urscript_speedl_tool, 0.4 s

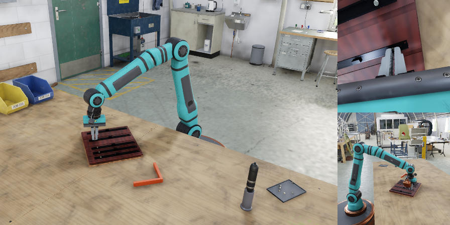R -356 820 1389, -3 100 -3, -96 -4 -29, 6. Base. Camera 858, 2 43 90, 100 -5 0

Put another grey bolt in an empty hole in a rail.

speedl(in_tool([0.005, -0.010, 0.000, -0.03, -0.06, 1.60]), a=5)
rq_move(241)
set_base([0.000, 0.000, 0.000])
